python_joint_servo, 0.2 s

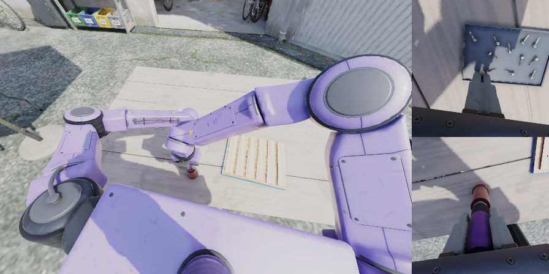R joints 124 -15 63 104 105 60 79, 284 124 919, 0 0 -100, 7 -100 0, 31. L joints 73 46 81 105 -85 -92 -20, 460 190 799, 4 10 -99, 93 -36 0, 2. Torso joints 767. Base. Camera 116 16 1466, 49 11 -86, 22 -97 0
right.servo_j([2.170, -0.260, 1.095, 1.821, 1.830, 1.049, 1.384])
right.gripper.move(0.031)
left.servo_j([1.275, 0.811, 1.410, 1.839, -1.484, -1.605, -0.345])
left.gripper.move(0.002)
torso.move(0.767)
base.move(0.000, 0.000, 0.000)

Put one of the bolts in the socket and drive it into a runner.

right.servo_j([2.206, -0.230, 1.133, 1.831, 1.853, 1.095, 1.350])
right.gripper.move(0.021)
left.servo_j([1.309, 0.734, 1.369, 1.805, -1.448, -1.697, -0.066])
left.gripper.move(0.000)
